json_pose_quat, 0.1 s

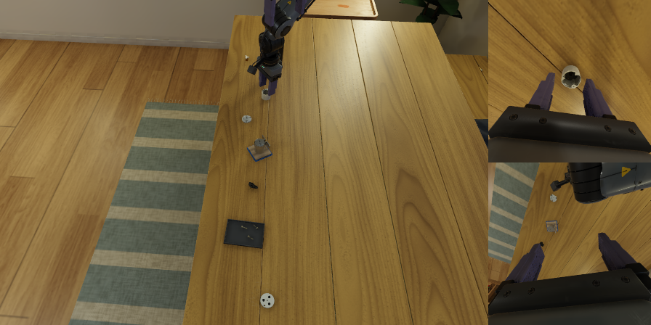R 459 68 431, 0 0 -100, 0 100 0, 94. L 339 124 56, -2 -1 -100, -100 4 2, 50. Base. Camera 1090 -501 918, -48 33 -81, 57 82 0
{"right": {"position": [0.459, 0.068, 0.431], "rotation": [0.000, 0.000, 1.000, 0.001], "gripper": 0.094}, "left": {"position": [0.339, 0.124, 0.056], "rotation": [0.007, 0.694, -0.720, -0.004], "gripper": 0.050}, "base": [0.000, 0.000, 0.000]}

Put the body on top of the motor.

{"right": {"position": [0.459, 0.067, 0.431]}, "left": {"position": [0.337, 0.124, 0.044]}}
